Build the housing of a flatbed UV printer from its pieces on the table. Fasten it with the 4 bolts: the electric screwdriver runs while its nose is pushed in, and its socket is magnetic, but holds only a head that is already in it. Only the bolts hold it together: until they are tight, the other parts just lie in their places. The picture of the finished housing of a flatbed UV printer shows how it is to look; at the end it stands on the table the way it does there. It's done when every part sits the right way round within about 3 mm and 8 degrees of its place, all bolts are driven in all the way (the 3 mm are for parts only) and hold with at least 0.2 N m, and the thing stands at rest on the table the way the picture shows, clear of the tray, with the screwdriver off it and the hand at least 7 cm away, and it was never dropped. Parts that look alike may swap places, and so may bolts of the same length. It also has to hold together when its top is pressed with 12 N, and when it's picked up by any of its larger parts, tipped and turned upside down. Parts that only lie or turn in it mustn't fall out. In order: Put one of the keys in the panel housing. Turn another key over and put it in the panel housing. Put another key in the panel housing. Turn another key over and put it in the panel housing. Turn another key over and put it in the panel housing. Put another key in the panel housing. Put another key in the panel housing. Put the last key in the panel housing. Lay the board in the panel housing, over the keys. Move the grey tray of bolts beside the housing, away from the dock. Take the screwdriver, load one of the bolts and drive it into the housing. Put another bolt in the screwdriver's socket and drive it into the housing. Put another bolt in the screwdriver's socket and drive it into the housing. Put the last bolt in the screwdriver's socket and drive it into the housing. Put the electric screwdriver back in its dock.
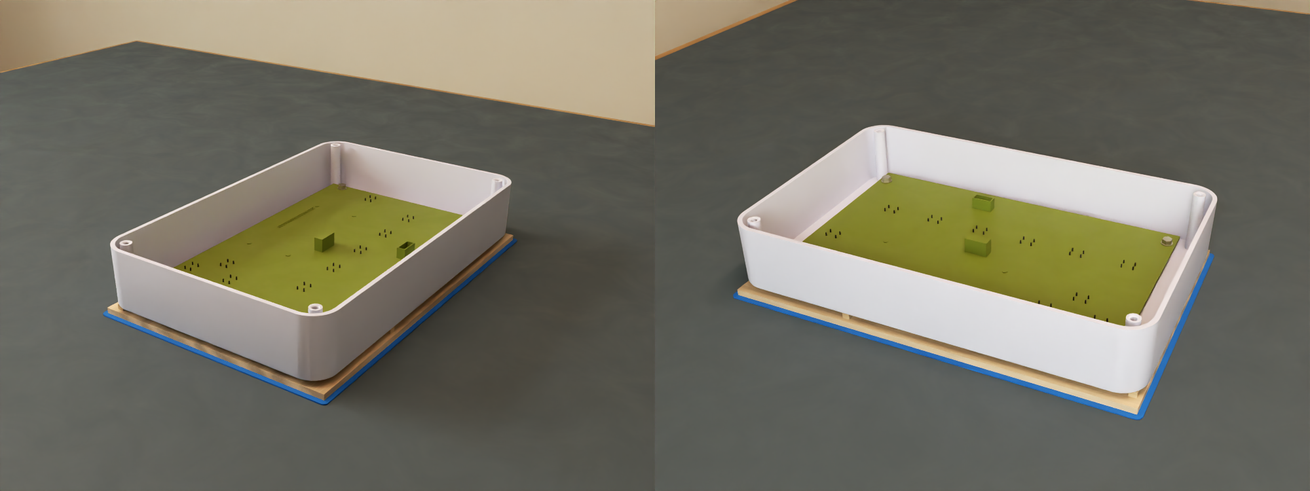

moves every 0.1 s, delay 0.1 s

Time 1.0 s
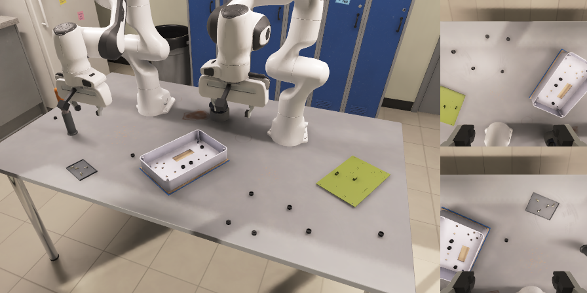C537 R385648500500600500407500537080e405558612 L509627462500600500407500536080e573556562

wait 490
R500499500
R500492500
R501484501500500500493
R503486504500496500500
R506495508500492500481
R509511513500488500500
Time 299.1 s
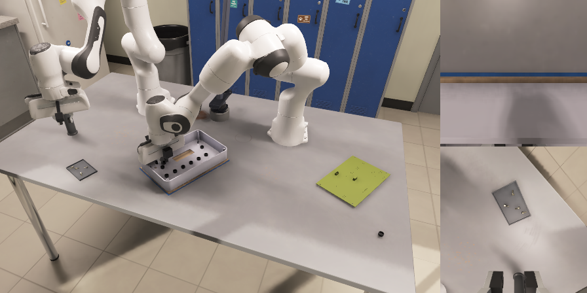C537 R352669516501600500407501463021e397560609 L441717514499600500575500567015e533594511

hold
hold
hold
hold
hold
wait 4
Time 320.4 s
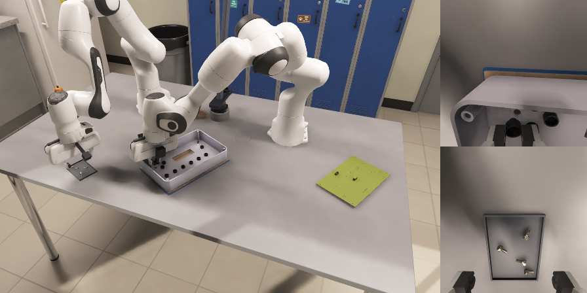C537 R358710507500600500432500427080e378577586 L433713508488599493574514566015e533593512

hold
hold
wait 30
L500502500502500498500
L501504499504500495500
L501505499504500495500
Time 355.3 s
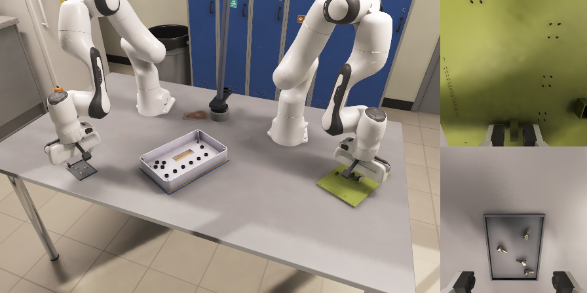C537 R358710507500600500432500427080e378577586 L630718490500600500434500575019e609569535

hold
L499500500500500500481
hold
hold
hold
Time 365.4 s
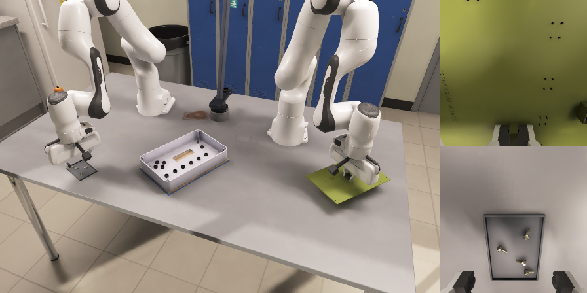C537 R358710507500600500432500427080e378577586 L616706477500600500456500590007e599563539

L465491488500519500500
L464491490500519501500
L463491491500519501500
L463492492500519500500
L463493493500519500500
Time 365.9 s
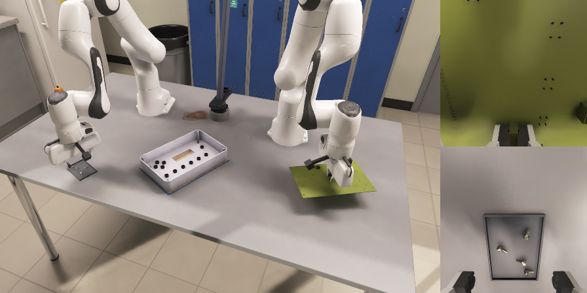C537 R358710507500600500432500427080e378577586 L597702472500600500490500600007e590561540

L463493495500519500500
L463492495500519500500
L463493496500519500500
L463494496500519501500
L462495497500519501500
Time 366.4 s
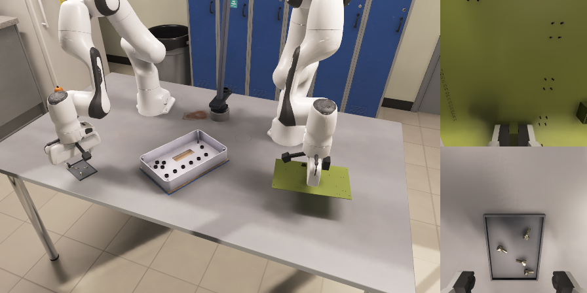C537 R358710507500600500432500427080e378577586 L577698469500600500525500597007e580559542

L461495498500519500500
L461495501500519500500
L461495502500519500500
L462496503500519500500
L462497503500519501500
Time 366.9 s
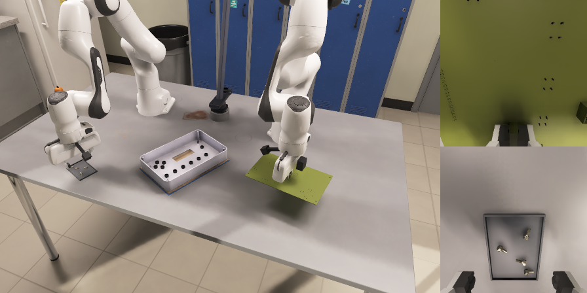C537 R358710507500600500432500427080e378577586 L557695469501600500558500582007e574559543

L462497504500519501500
L461497505500518500500
L461496506500519500500
L462495507500519500500e500501497
L462496508500519501500
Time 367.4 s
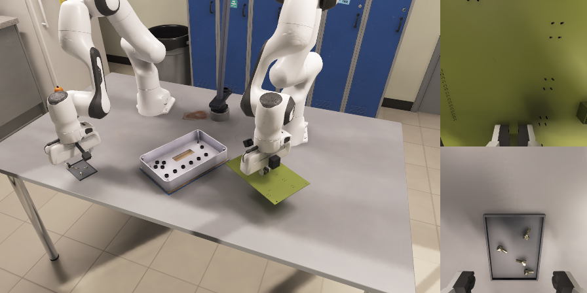C537 R358710507500600500432500427080e378577586 L536694472501600500582500557007e571559543

L462497508500519501500
L462497509500519501500
L462497511500519500500
L462498512500519500500
L463498512500519500500
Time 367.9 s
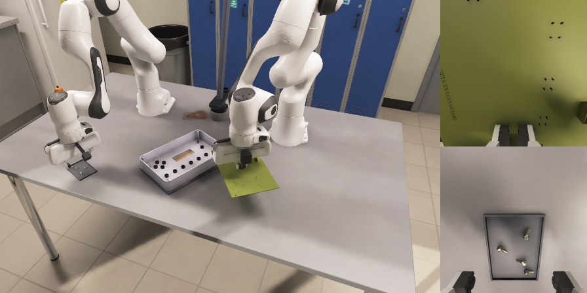C537 R358710507500600500432500427080e378577586 L516692477501600499597500525007e572560539

L464499513501519501500
L464499513501519501500
L464499513500518500500
L464499514500518500500
L466499517500519500500
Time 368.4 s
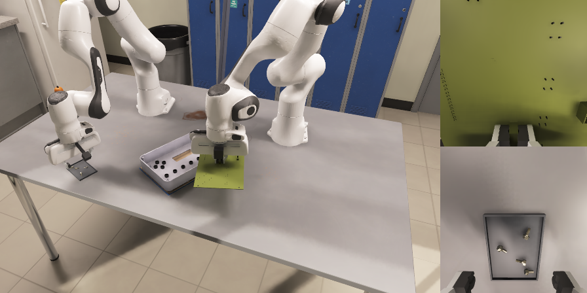C537 R358710507500600500432500427080e378577586 L497691484501600500599499490007e572563531

L467500519500519501500
L467500520500519501500
L468501521500519500500
L468501523500519500500
L468502525500519501500
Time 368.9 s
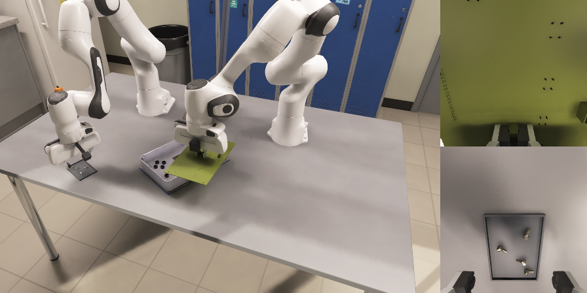C537 R358710507500600500432500427080e378577586 L480692494501600500590499455007e568568523

L470504527500518501500
L471507530500518500500
L475510535500517500500
L479513538500513500500
L486515532500508501500
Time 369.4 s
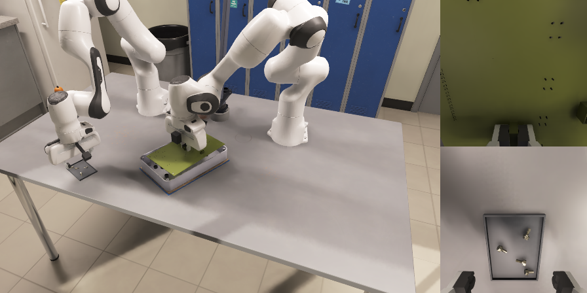C537 R358710507500600500432500427080e378577586 L465696510501600500570499429007e559573517

L494515520
L499511509
L500505503500500500500
hold
L500499500
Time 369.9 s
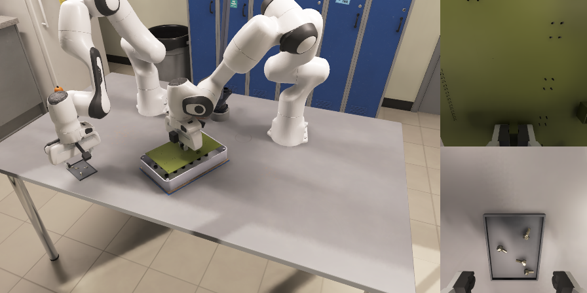C537 R358710507500600500432500427080e378577586 L462701518500600499567499426007e553577515

hold
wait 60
L500503500
L500511500
L501518500501500501500
L501521499
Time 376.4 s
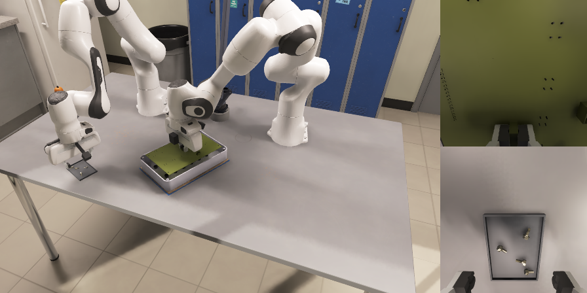C537 R358710507500600500432500427080e378577586 L462704518501600500567499426007e552578515

L500521499
L500518500
L501512500499500500500
L500505500
hold
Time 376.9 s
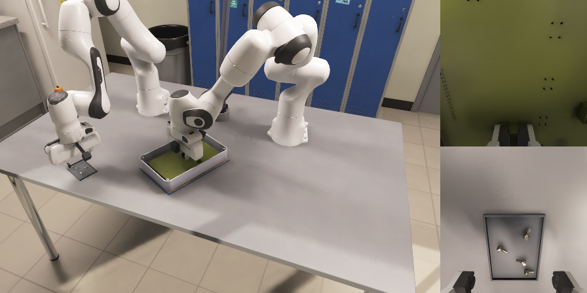C537 R358710507500600500432500427080e378577586 L462713518500600500567500426007e548584511

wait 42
L500500500
hold
L499501500
L499502500
L499503500
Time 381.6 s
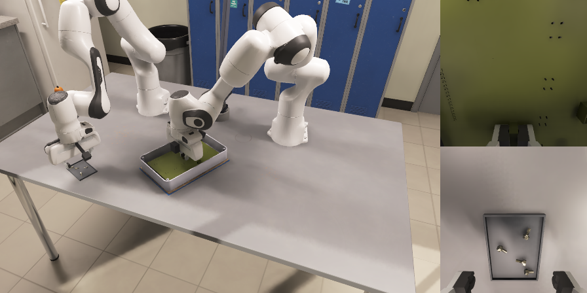C537 R358710507500600500432500427080e378577586 L462714518500600500567500426007e547584510

L500503500
L500503500
L501503499
L501503500
hold
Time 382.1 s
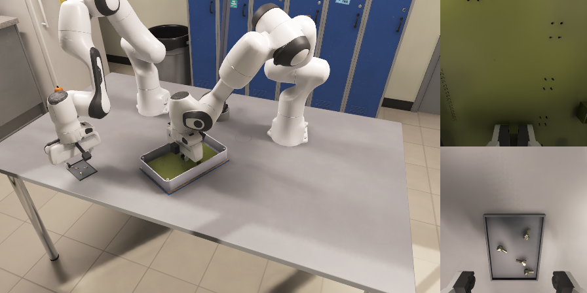C537 R358710507500600500432500427080e378577586 L462715517499600500567500426007e547585510

hold
hold
hold
hold
hold
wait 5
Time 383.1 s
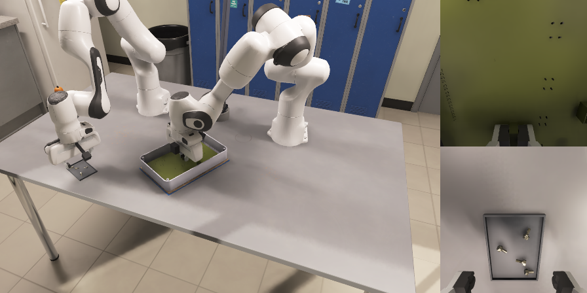C537 R358710507500600500432500427080e378577586 L462715517499600499567500426007e547585510

hold
hold
hold
hold
hold
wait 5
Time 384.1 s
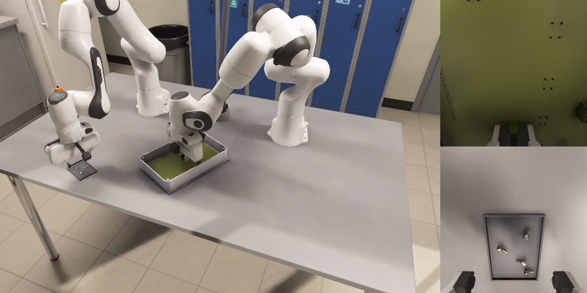C537 R358710507500600500432500427080e378577586 L462715517499600499567500426007e547585510

hold
hold
hold
hold
hold
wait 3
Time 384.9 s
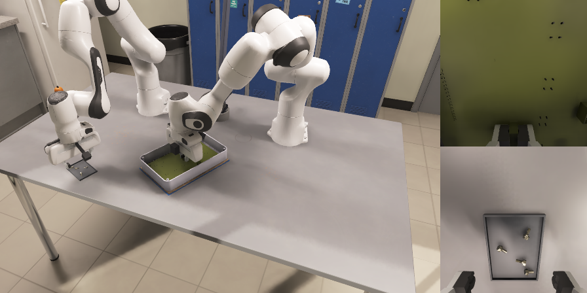C537 R358710507500600500432500427080e378577586 L462715517500600500567500426007e546585510

hold
hold
hold
hold
hold
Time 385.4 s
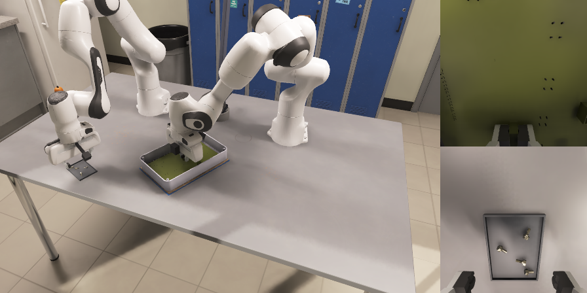C537 R358710507500600500432500427080e378577586 L462715517500600500567500426007e546585510

hold
hold
hold
hold
hold
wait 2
